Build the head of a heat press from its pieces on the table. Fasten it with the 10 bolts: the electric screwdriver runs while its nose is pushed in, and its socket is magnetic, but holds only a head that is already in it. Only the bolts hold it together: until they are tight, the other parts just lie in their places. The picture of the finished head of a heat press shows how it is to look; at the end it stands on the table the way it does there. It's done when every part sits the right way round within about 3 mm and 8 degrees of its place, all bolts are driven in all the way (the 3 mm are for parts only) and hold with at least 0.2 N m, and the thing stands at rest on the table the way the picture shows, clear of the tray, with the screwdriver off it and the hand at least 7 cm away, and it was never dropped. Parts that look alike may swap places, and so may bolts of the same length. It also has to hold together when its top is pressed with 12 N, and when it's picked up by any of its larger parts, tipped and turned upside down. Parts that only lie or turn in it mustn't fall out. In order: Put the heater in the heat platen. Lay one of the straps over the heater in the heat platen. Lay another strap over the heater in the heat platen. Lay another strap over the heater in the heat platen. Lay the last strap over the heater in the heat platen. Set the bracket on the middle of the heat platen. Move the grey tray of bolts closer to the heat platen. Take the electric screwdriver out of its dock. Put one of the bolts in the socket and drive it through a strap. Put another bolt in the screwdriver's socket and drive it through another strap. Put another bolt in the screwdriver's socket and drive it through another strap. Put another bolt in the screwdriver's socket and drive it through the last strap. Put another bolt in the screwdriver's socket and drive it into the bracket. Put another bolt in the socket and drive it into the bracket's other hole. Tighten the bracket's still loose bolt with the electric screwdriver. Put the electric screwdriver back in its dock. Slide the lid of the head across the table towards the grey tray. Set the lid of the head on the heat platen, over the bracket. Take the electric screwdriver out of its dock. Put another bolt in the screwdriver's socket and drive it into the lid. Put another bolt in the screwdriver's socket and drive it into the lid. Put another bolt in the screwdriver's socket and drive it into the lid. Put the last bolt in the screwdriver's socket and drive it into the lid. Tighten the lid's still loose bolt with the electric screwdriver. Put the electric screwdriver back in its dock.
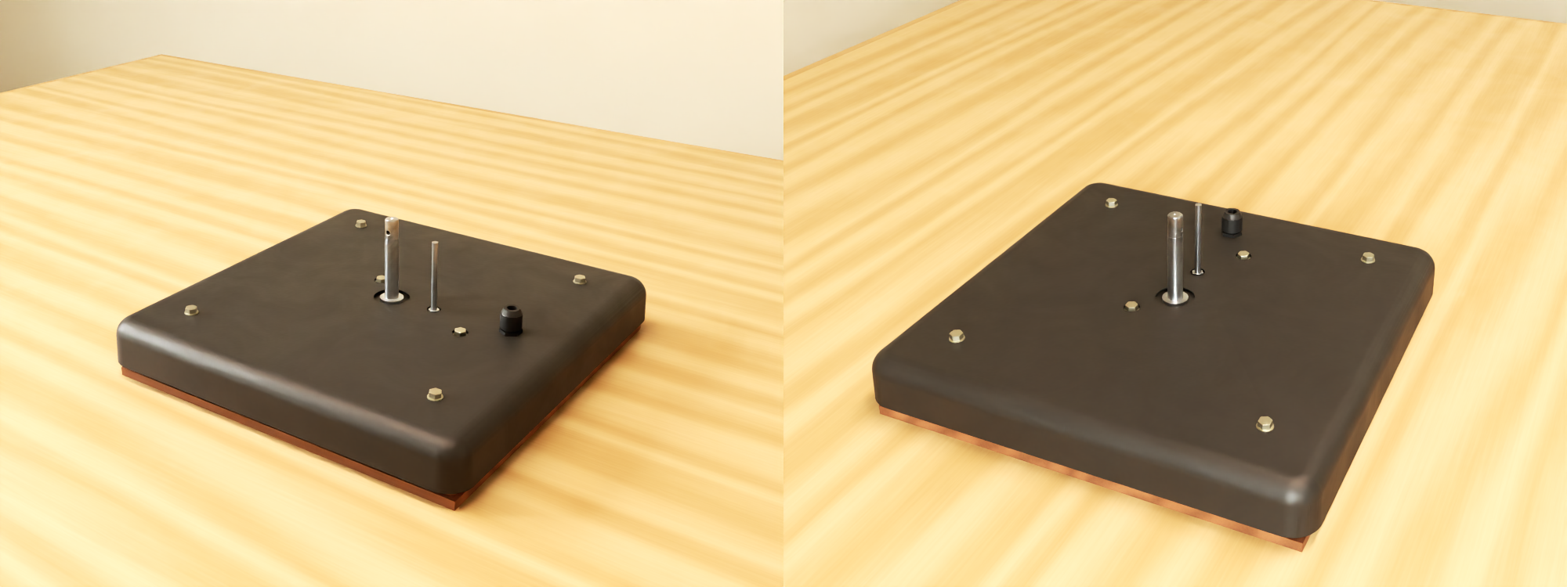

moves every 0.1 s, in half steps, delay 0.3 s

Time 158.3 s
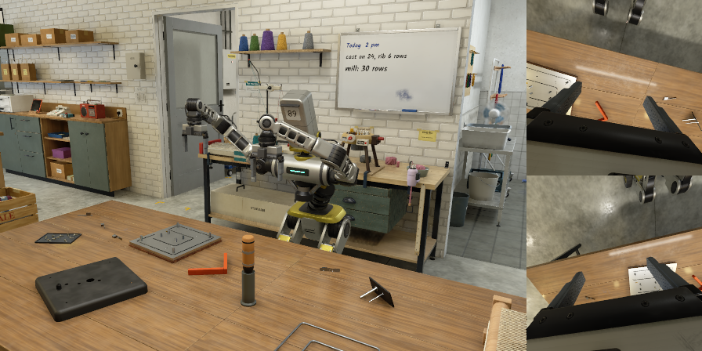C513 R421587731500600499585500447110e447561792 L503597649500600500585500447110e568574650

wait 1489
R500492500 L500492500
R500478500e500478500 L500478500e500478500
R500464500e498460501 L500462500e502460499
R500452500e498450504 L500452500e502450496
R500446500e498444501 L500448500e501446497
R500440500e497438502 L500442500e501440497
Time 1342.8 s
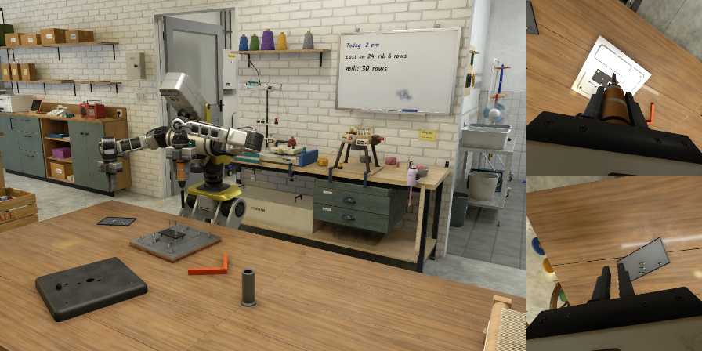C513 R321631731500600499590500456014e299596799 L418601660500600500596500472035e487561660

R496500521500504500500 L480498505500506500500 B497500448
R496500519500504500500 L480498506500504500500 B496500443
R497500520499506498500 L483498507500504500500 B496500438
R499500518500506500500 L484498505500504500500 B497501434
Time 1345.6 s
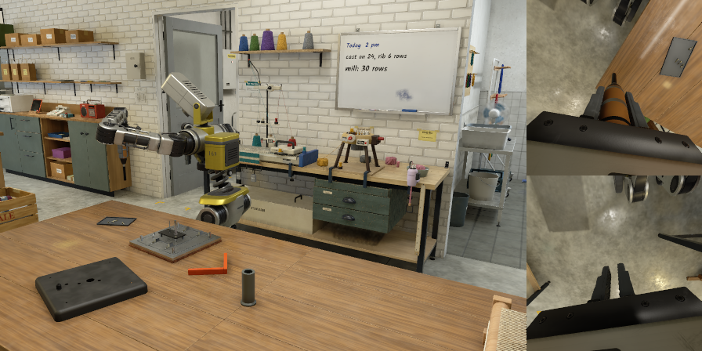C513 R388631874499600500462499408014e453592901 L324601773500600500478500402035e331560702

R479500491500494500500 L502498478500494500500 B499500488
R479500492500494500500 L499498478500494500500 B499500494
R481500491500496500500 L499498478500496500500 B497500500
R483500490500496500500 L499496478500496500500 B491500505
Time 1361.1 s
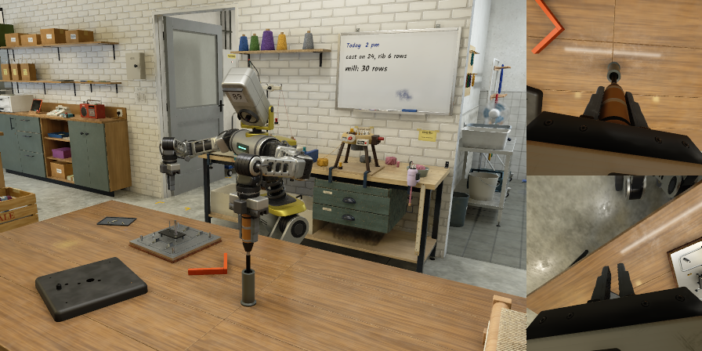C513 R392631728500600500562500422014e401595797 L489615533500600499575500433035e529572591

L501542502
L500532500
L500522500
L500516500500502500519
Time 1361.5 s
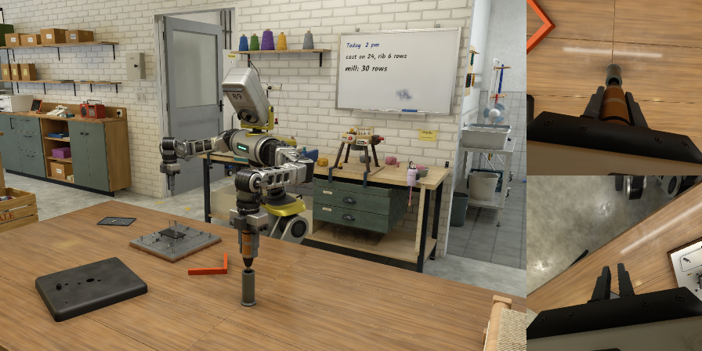C513 R392631728500600500562500422014e401595797 L489626533500600499575500433035e531575591

L501512502
hold
L500502500
hold
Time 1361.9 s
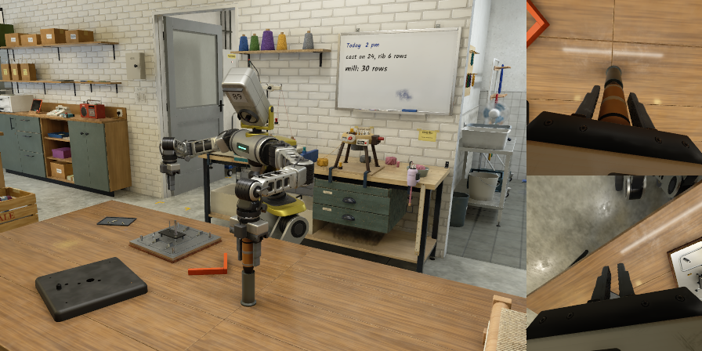C513 R392631728500600500562500422014e401595797 L489631532500600499574500433054e531577591

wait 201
L500486500
L501466502500500500505
L499440503
L498420501
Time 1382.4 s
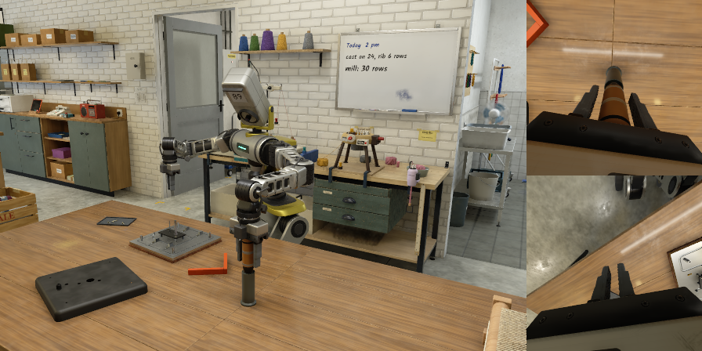C513 R392631728500600500562500422014e401595797 L489631533500600500574500433054e531577592

L497408499
L496406500500498500504e476466498
L483436519491496493500
L470474543481492488506
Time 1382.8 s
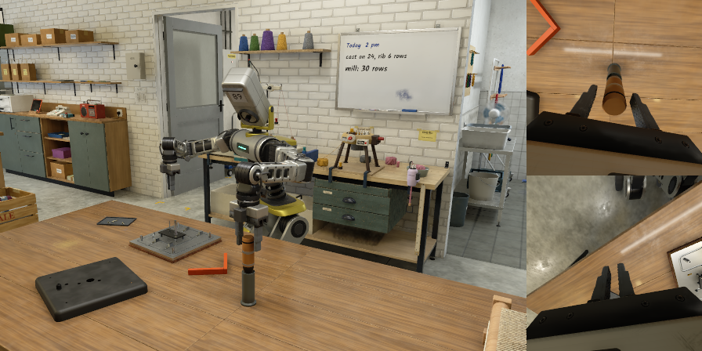C513 R392631728500600500562500422014e401595797 L488617533500600499574500433059e530574591

L460506558473488486500
L454520567471486487506
L450526572472488489500
L446528574472490491506
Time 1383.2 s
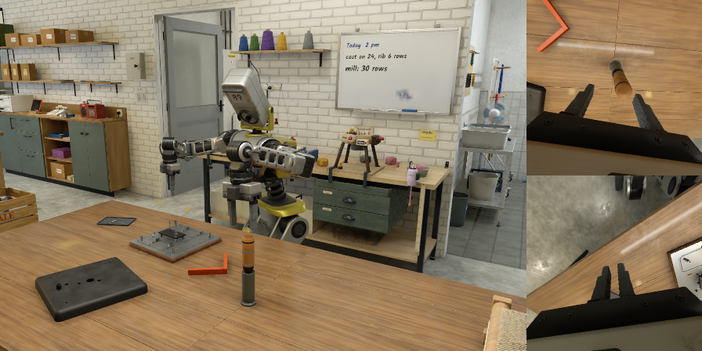C513 R392631728500600500562500422014e401596797 L484605539506599490577489437069e530570592

L443528573470492497500
L444526570470494501506
L444524570470496504500
L442522574472496507506e457498495
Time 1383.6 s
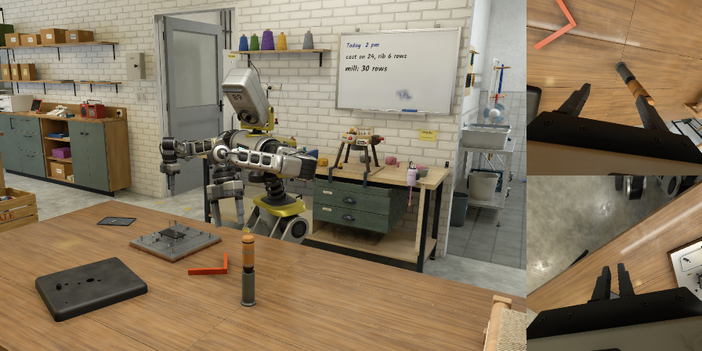C513 R392631728500600500562500422014e401596797 L472611555515593468580469449081e533573592

Re501496502 L440522575475498513500
L441518572477502516506e446504495
Re501496502 L442522571480502517500
L442524571482504517500e438514502
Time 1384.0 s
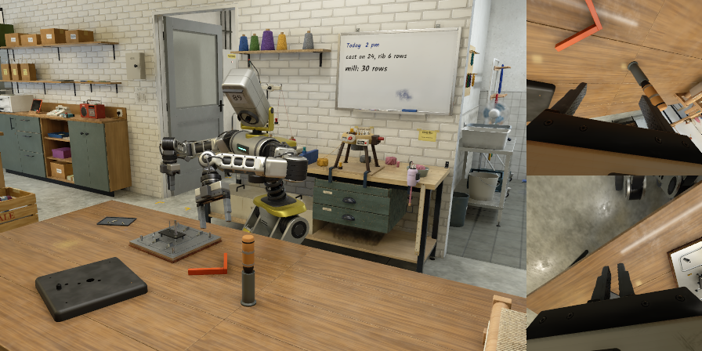C513 R392631728500600500562500422014e401596796 L459616571513584447583462460093e525573591

L439520573486506520500
L438520576490506522500
L441526577492506521500
L443524573495508519500e433516516
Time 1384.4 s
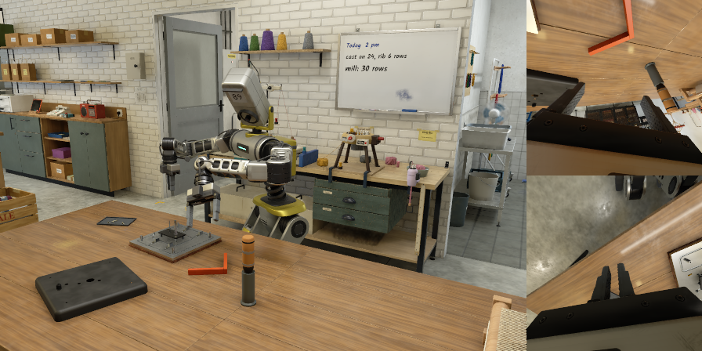C513 R391631728500600500562500422014e401596797 L446620587501576435587467463099e512576590

L454518560499508517500
L469512542498504513500
L484508524500502507500
L492504507
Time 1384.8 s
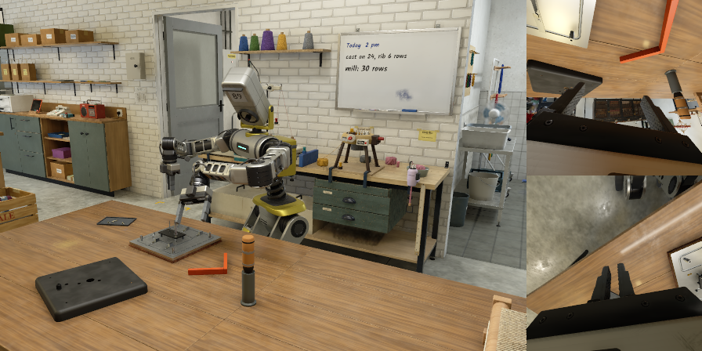C513 R391631728500600500562500422014e401595797 L433625604486571431589479460099e496579593

hold
L500500500
hold
hold
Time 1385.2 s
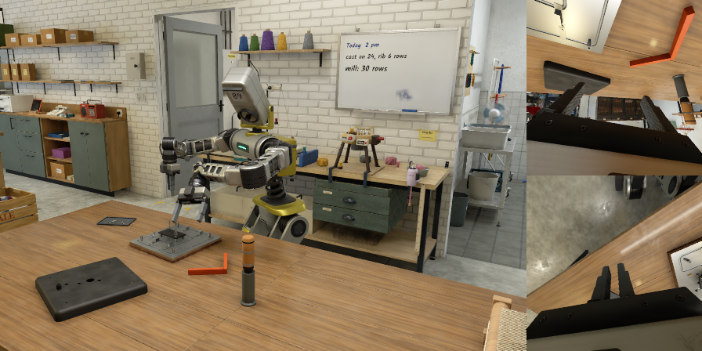C513 R392631728500600500562500422014e401595797 L430627608481570431590483459099e491581595

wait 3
R501500502 L498500501 B497500496
R502500511500502500500 L491500505500502500500 B490500485
R504500526500506500500 L478498518500506500500 B480501471
R505500539500510500500 L464498529498510501500 B471501457
R507498543500512500500 L461498535498512501500e462496518 B463501446
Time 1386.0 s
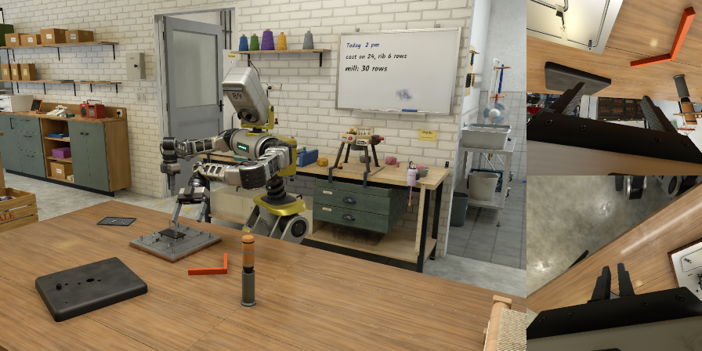C513 R392631730500600500561500421014e402595798 L429627609481570431589483458099e491581596

R508498543498510501500e529486541 L464498535500512500500 B457502438
R510498535500508500500 L472496532500508500500 B453503432
R511498525500506500500 L481498524500506500500 B452504429
R508502514500504500500 L488504514500506500500 B452503430
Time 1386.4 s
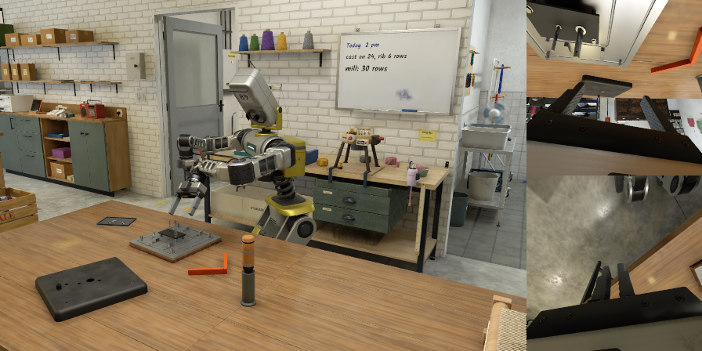C513 R409631759500600500543500410014e427594821 L420627633466570437578483440099e480581606

R502500504 B455503434
R497500495 L504500495502498501500 B460502441
R489500484500496500500 L509500482500496500500 B467502450
R484500477500492500500 L511502469500494500500 B475501462
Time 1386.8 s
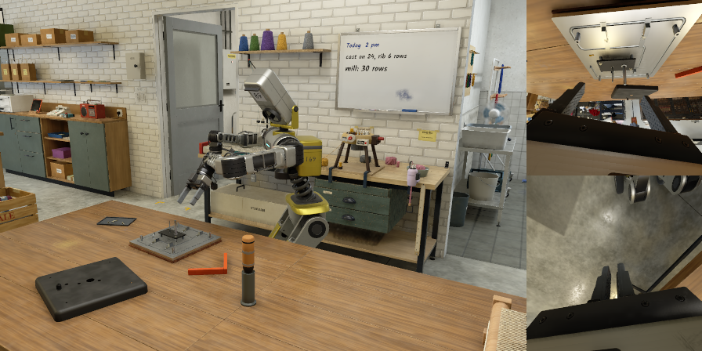C513 R443631791499600500518500402014e477590847 L420627666451570447559482421099e472580626

R479500470501492498500 L514502459500492500500 B484501475
R475500464501490498500 L519502453500490500500 B493500489
R475502467500490500500 L519502455500490500500 B503500491
R487502483 B511500480
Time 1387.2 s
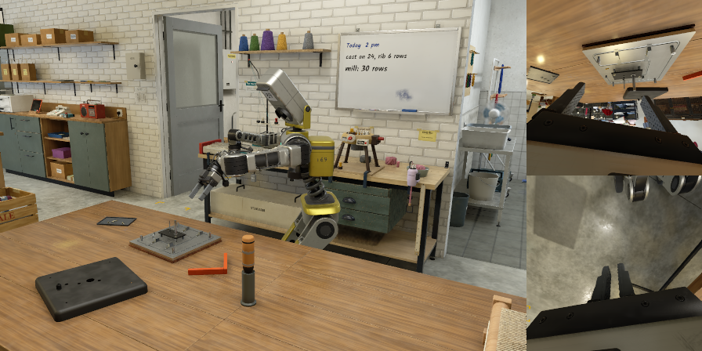C513 R463631800499600499508500400014e508592854 L428627679446570453551483416099e474580635

R502502508500502500500 L494500510501502498500 B518499463
R519500528500508500500 L482500538501508498500 B524498449
R528500534500510500500 L481500548500510500500 B529498439
R526502525500510500500 L486500542500510500500 B532498434
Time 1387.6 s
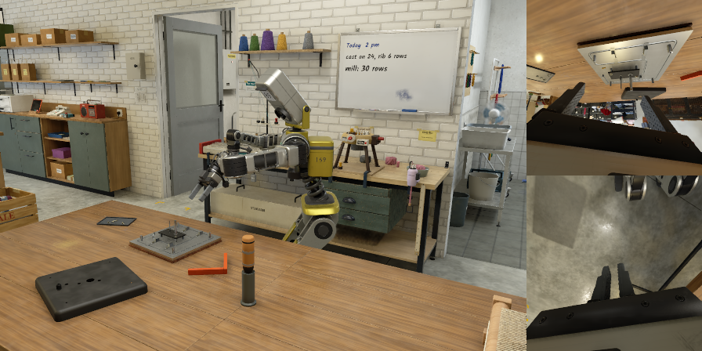C513 R461631800499600500508500400014e506595852 L426627679445570453551483415099e473581633

R518500513500508500500 L493500529 B532498433
R509500505 L498500514500502500500 B529498437
R498500499 L501500498 B525499446
R488500491500496500500 L502500480500496502500 B520499458
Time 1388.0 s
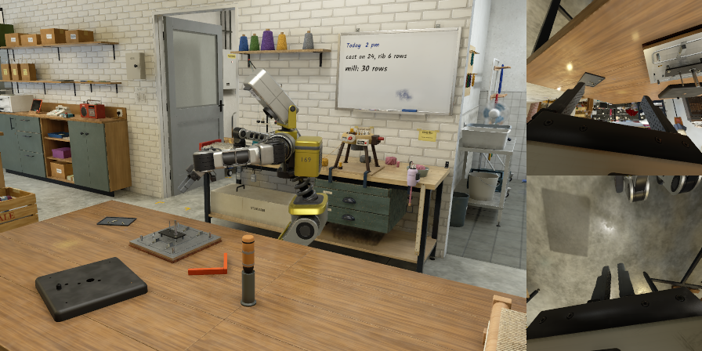C513 R468631822499600500482500402014e524592862 L403627714436570469527483405099e442581656

R476500484500492500500 L502500462500492502500 B513500472
R466500481500488500500 L503500450500490500500e507494463 B506500488
R458498477500486500500e444514493 L505498442500488500500 B504500504
R457498473500486500500 L505498440500486500500 B508500518
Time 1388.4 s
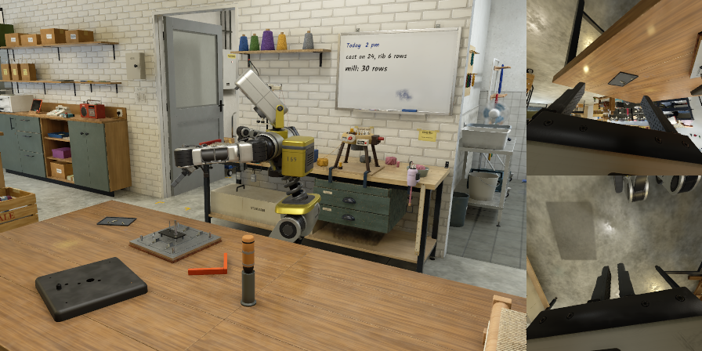C513 R471631834499600500468500405014e535592866 L392627737432570478514483403099e419581677

R459500475502488500500 L503502442500488500500 B514500530
R461502474500490500500 L506504446500488500500 B521501541
R468500474500490500500 L508500453500488500500 B527501551
R472500476500490500500 L509500457500490498500 B532502559
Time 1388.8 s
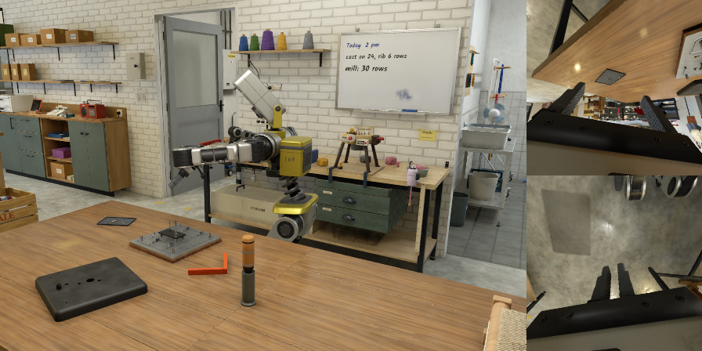C513 R458631828499600500480500402014e520595865 L390627722435570470525483405099e418580670

R476500480500490500500 L511500464500492498500 B535502566
R480500482500492500500 L511500470500492500500 B537502571
R486500485 L510502478 B537503574
R492500488500496500500 L508500486500496500500 B537503574
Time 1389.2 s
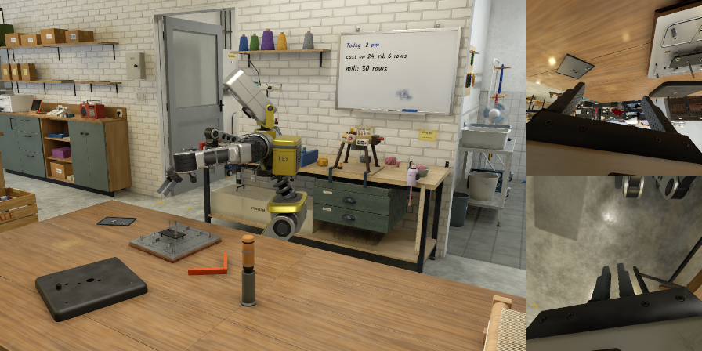C513 R426631814499600500504500400014e481597863 L386627694444570455548483414099e424581650

L504500491 B537502572
R501500503 L499500502 B535502567
R503500509500504500500 L493500510498502499500 B531502560
R508498513500506500500 L488500513500504500500 B526502552
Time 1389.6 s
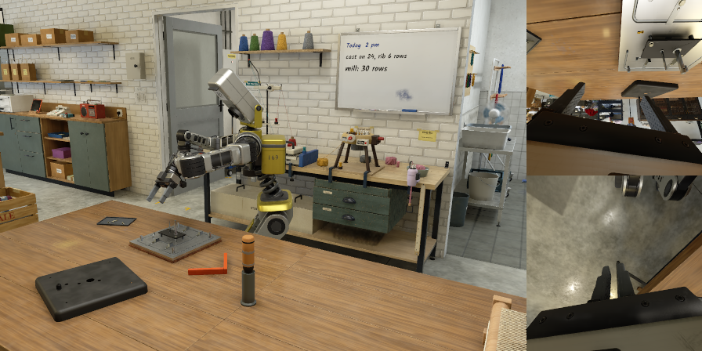C513 R393631791500600500531500405014e435598852 L387627665458570442569483430099e434581632

R509500520499506502500 L482500519500506500500 B521501543
R511500528499508502500 L476500525500508500500e477494515 B516500531
R511500532500510500500 L472498531499510501500 B510500519
R512500536500510500500 L468498533499510501500
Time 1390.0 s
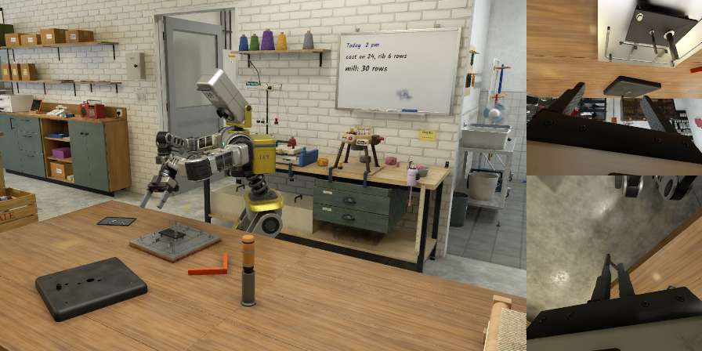C513 R374631774500600500545500411014e402598838 L387627648468570436579483441099e440581622

R512500537500510500500 L469500532500510500500
R510498530500508500500 L478498526500508500500
R504500516 L486500514
R501500504 L493502504500502500500
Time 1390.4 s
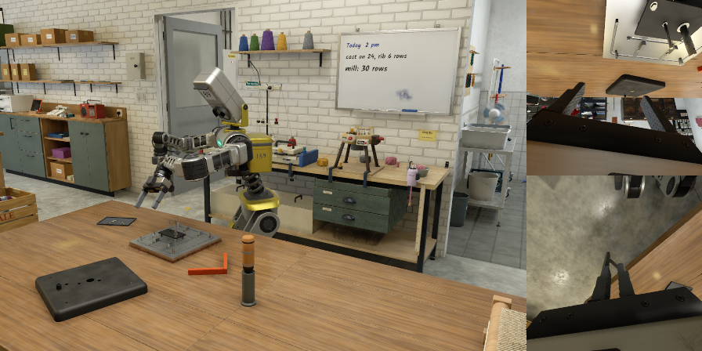C513 R371631774500600499543500410014e396596839 L382627648467570436578483440099e437581622

R501500501
hold
L500500500
hold
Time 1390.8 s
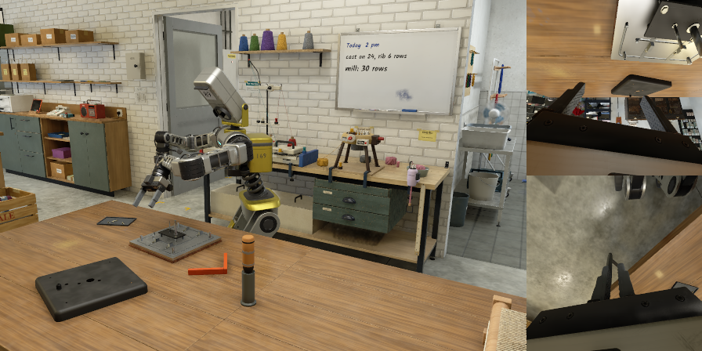C513 R372631778500600499540500408014e399595843 L378627652464569438576483437099e434581625

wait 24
L500502486
L497504466
L495510442
L495516419
L496518407
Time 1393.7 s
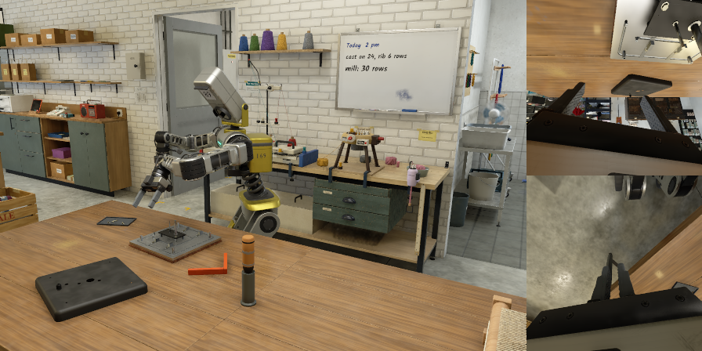C513 R372631778500600499540500408014e399595843 L378627650464570438576483437099e435581624

L495518400e565492471
Re500500500 L495516397
L495516400500502500500e553494480
L493516401
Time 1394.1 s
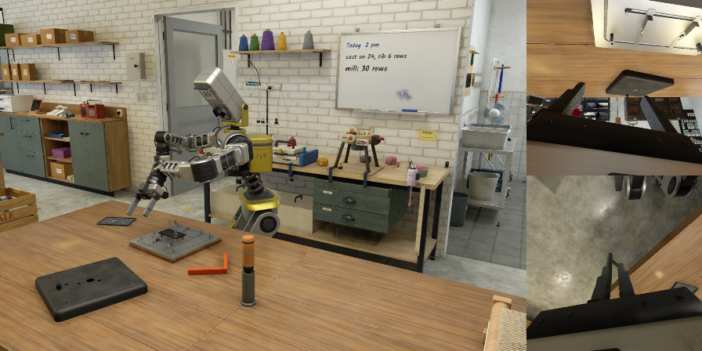C513 R372631778500600499540500408014e399595843 L377631632464570438576483437099e446581617

L490512398
L495518397
L493518398
L495516400
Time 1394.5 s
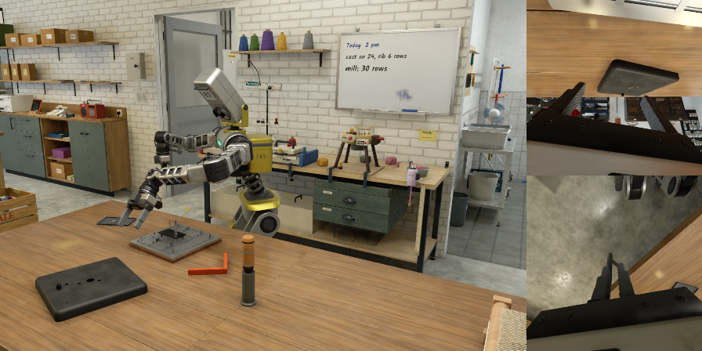C513 R372631778500600499540500408014e399595843 L376634609464570438575483437099e458580613

L495516400e507498499
L495516400
L493516401
L493520401500502500500
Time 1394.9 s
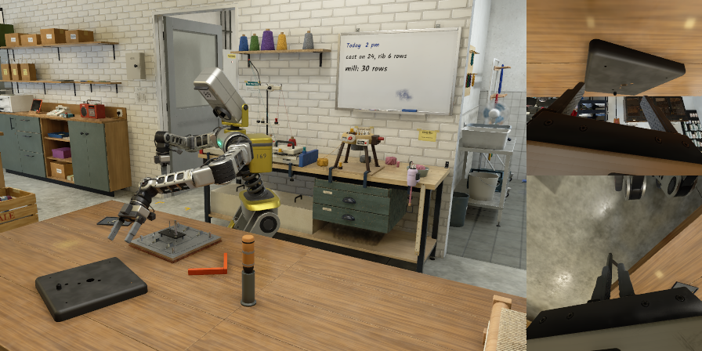C513 R372631778500600499540500408014e399595843 L374638586464570438575483437099e463581612

L492518400
L493516404
L493514410
L495512425
